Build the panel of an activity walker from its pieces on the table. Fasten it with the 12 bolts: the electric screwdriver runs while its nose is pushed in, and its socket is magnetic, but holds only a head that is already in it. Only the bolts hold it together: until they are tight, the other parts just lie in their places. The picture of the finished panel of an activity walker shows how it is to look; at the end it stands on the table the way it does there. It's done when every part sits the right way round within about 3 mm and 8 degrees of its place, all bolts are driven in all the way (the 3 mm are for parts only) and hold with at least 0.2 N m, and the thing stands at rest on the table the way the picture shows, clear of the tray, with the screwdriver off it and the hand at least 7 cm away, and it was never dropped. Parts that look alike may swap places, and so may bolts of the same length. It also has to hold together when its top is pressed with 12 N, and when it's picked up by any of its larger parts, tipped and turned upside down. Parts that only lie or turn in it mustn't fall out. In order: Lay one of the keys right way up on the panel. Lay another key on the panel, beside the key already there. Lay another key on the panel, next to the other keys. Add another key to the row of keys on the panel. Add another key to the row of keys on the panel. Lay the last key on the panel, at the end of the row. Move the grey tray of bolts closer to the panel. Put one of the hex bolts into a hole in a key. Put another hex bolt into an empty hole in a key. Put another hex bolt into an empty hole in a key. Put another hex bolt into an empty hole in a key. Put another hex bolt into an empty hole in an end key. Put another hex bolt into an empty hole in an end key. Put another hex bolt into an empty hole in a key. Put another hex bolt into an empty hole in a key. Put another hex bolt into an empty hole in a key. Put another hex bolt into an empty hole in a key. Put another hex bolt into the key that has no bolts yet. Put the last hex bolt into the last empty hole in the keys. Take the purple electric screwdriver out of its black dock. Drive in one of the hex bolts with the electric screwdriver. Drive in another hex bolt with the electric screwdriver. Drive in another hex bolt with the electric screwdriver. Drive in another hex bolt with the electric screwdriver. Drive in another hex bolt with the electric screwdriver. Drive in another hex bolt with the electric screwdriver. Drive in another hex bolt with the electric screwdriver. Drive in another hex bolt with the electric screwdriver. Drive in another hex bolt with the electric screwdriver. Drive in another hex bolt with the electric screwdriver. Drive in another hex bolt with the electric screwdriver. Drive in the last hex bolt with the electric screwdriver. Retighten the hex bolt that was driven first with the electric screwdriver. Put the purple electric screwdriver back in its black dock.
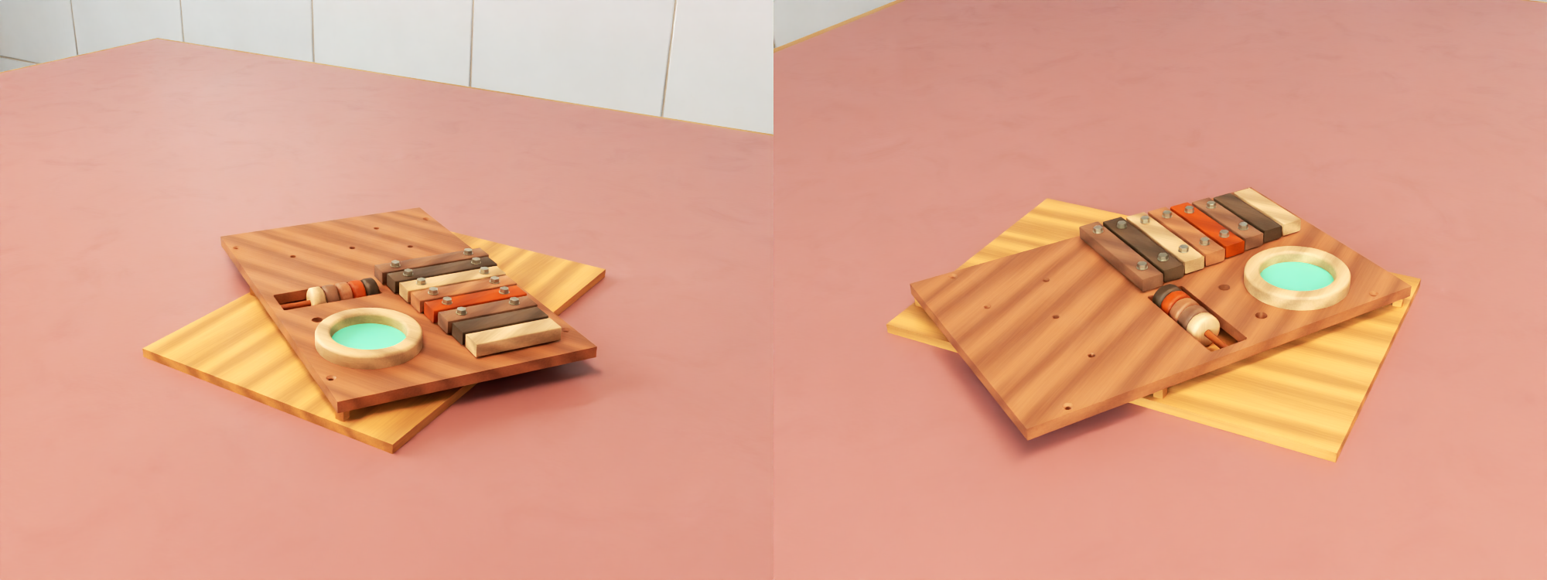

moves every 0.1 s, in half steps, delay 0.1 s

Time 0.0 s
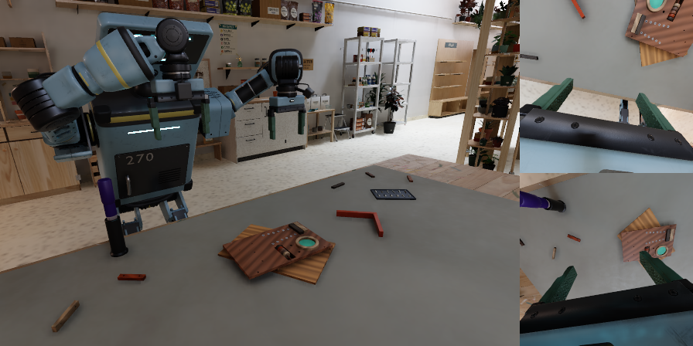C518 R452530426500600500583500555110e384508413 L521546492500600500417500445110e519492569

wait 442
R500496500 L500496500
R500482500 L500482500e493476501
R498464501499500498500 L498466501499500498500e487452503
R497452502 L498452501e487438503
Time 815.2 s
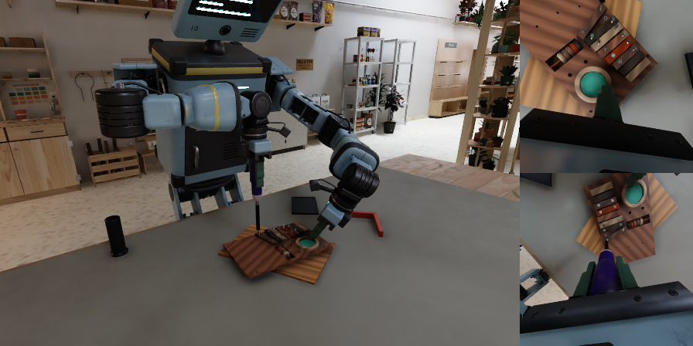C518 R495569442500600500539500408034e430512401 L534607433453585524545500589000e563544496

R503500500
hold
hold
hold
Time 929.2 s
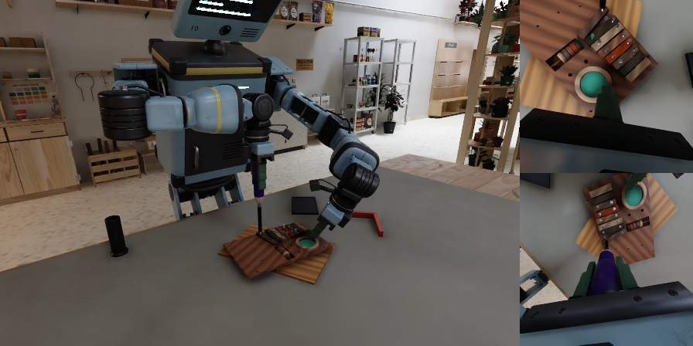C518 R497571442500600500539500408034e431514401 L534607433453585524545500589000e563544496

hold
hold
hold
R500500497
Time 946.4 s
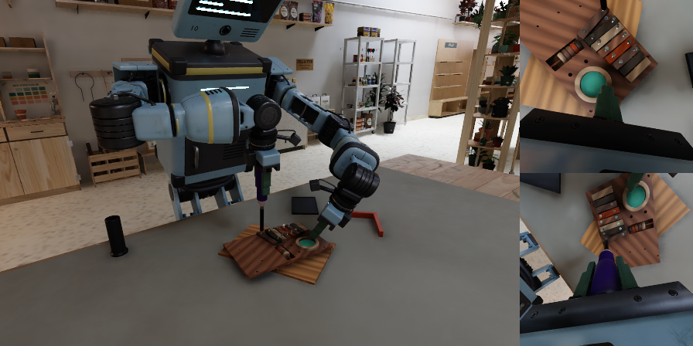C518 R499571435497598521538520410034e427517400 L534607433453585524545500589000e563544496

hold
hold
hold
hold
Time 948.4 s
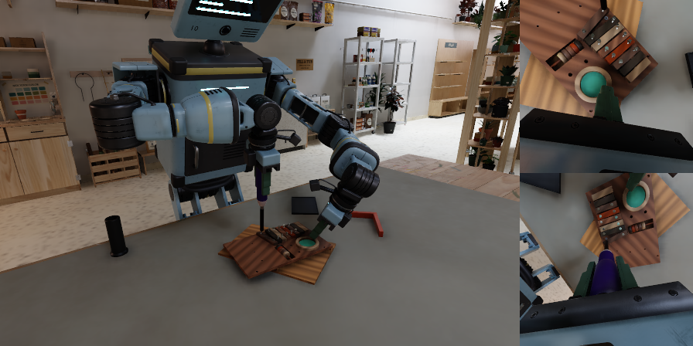C518 R499571435497598521538520410034e427517400 L534607433453585524545500589000e563544496

hold
hold
hold
hold
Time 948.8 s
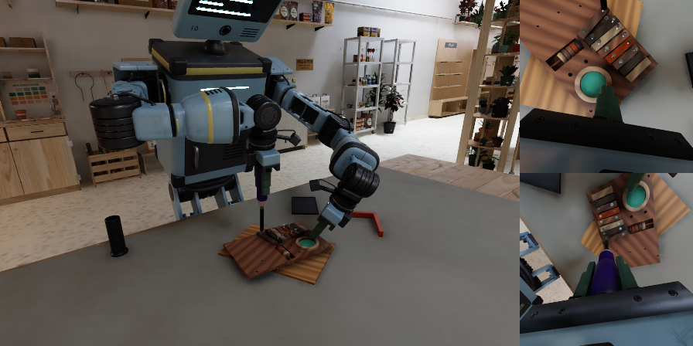C518 R499571435497598521538520410034e427517400 L534607433453585524545500589000e563544496

hold
hold
hold
hold
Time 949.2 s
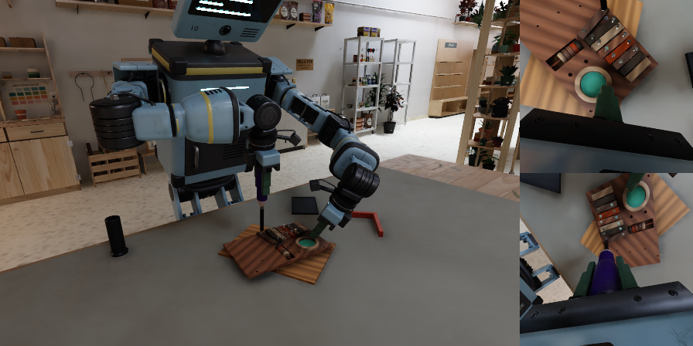C518 R499571435497598521538520410034e427517400 L534607433453585524545500589000e563544496

hold
hold
hold
hold
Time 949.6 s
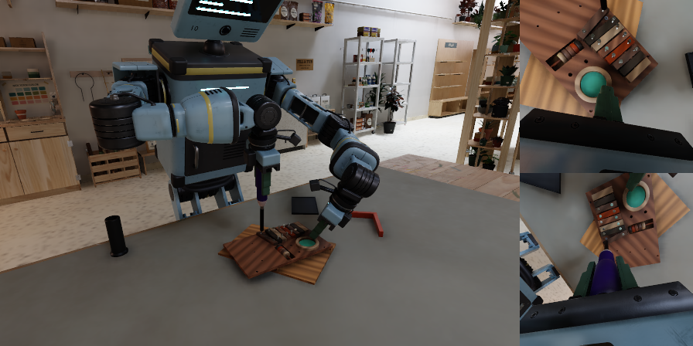C518 R499571435497598521538520410034e427517400 L534607433453585524545500589000e563544496

hold
hold
hold
hold
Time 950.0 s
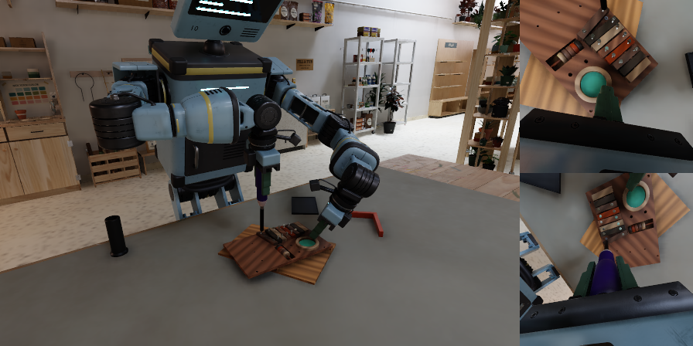C518 R499571435497598521538520410034e427517400 L534607433453585524545500589000e563544496

hold
hold
hold
hold
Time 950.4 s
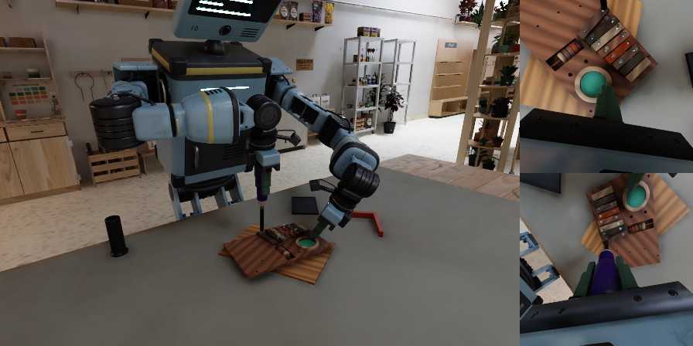C518 R499571435497598521538520410034e427517400 L534607433453585524545500589000e563544496

hold
hold
hold
hold
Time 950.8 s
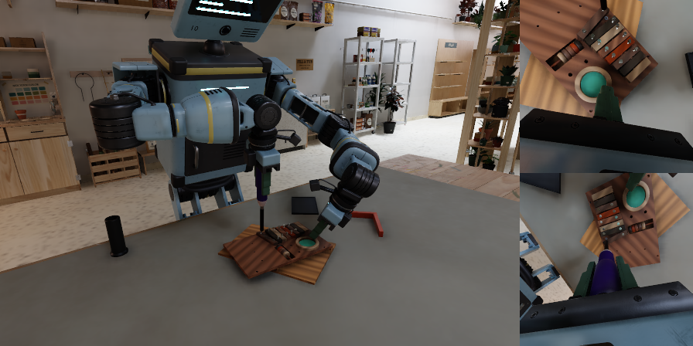C518 R499571435497598521538520410034e427517400 L534607433453585524545500589000e563544496

hold
hold
hold
hold
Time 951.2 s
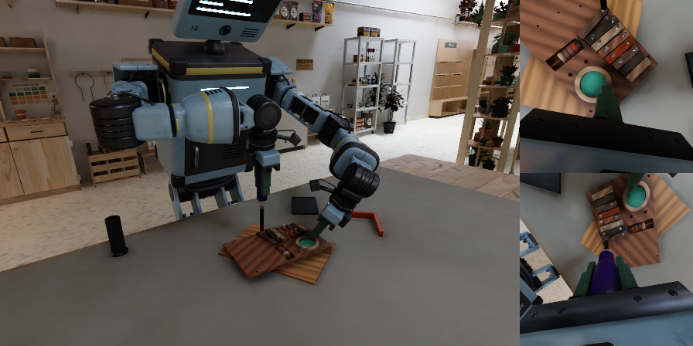C518 R499571435497598521538520410034e427517400 L534607433453585524545500589000e563544496

hold
hold
hold
hold
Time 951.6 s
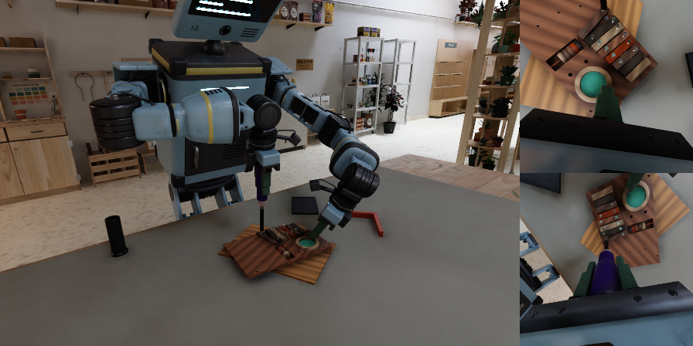C518 R499571435497598521538520410034e427517400 L534607433453585524545500589000e563544496

hold
hold
hold
hold
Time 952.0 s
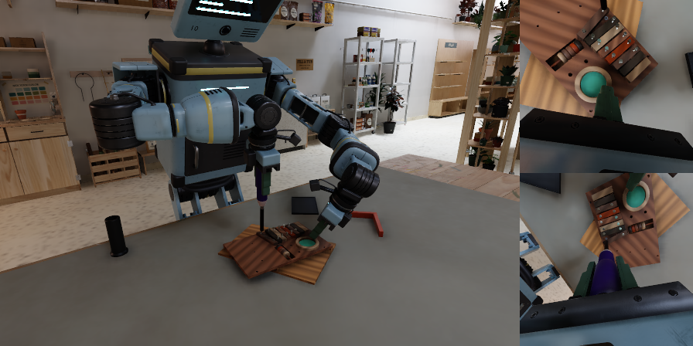C518 R499571435497598521538520410034e427517400 L534607433453585524545500589000e563544496

hold
hold
hold
hold
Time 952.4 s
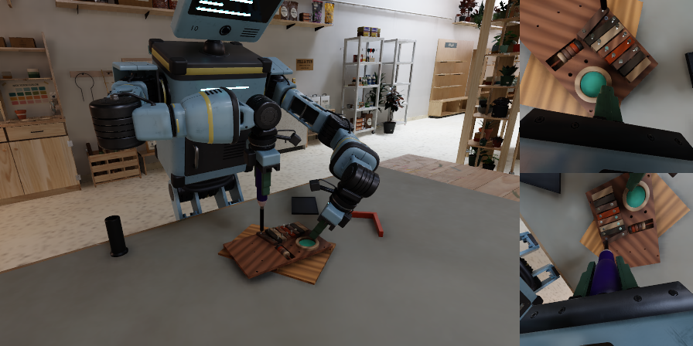C518 R499571435497598521538520410034e427517400 L534607433453585524545500589000e563544496

hold
hold
hold
R502500499500500500500
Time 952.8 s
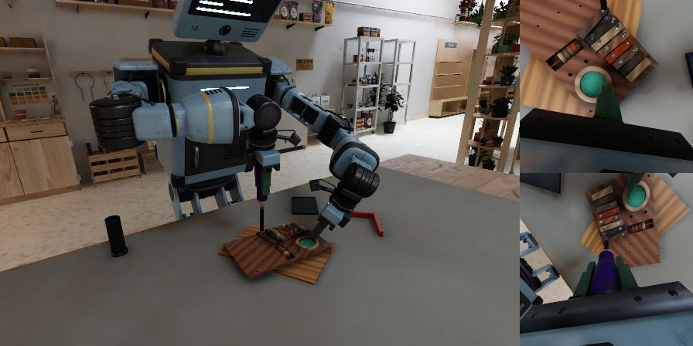C518 R499571435497598521538520410034e427517400 L534607433453585524545500589000e563544496

R500500497
R499500498498500501500
R497500500496500501500
R498498504493498501500
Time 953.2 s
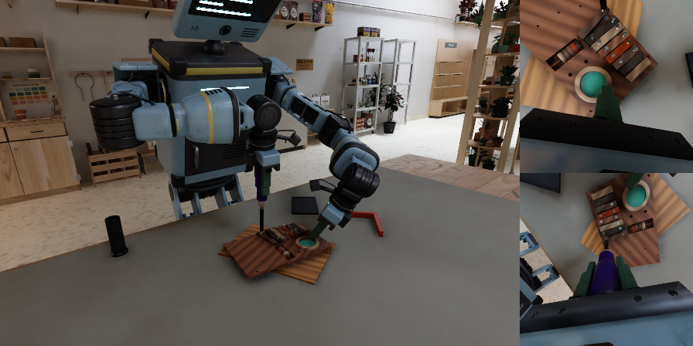C518 R499571435496598520538520410034e427517400 L534607433453585524545500589000e563544496

R497496510490500500500
R498496514489500499500
R497498515488500497500
R497498515488500497500
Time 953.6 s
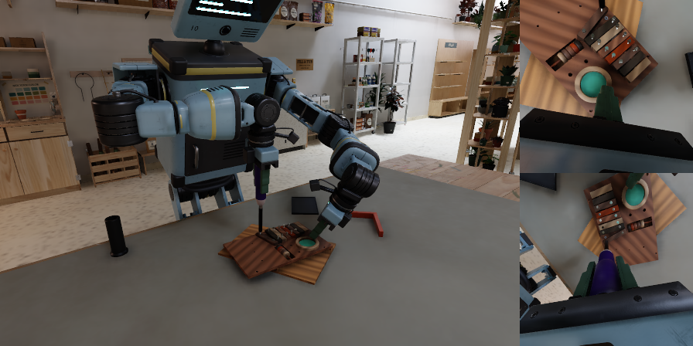C518 R498571437497599513539513409034e429516401 L534607433453585524545500590000e563544496

R497498515489500496500
R497498515490500497500
R496498514489500499500
R497498510492500499500
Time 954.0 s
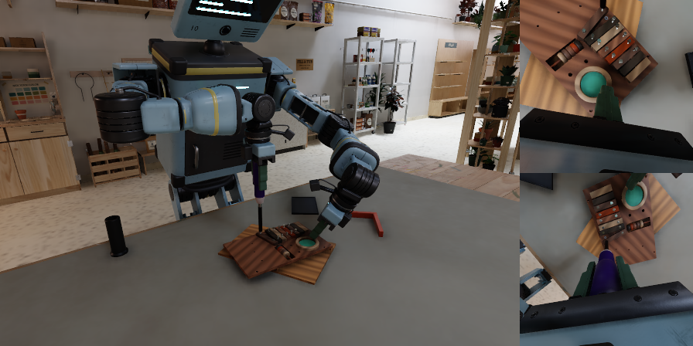C518 R497570440499600504539504408034e430514401 L534607433453585524545500590000e563544496

R501496504
R502494499
R502490499500500500500
R502488499
